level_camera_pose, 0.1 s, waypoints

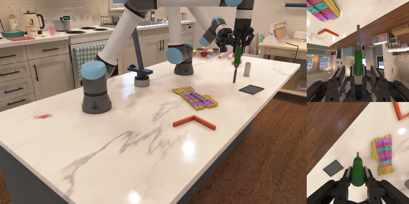R 437 228 1220, 0 100 -1, -99 0 -11, 29. L 427 240 1301, 10 42 -90, 99 0 11, 61. Camera 516, 0 39 92, 100 -1 0
R609557555500600499401500489029 L607560575510542410599500511061

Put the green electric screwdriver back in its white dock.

R609557555500600499401500489000 L607562572
